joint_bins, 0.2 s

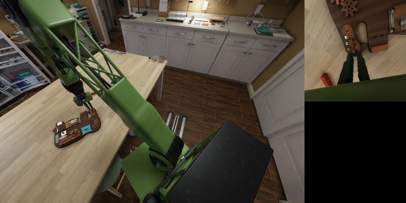R joints -18 40 119 6 29 -160, 686 214 24, -13 1 -99, 14 99 -1, 12. Torso joints 555. Base. Camera -1 146 710, 48 -41 -78, -65 -76 0

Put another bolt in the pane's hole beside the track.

129 122 127 128 132 136 29 128 128 128 128
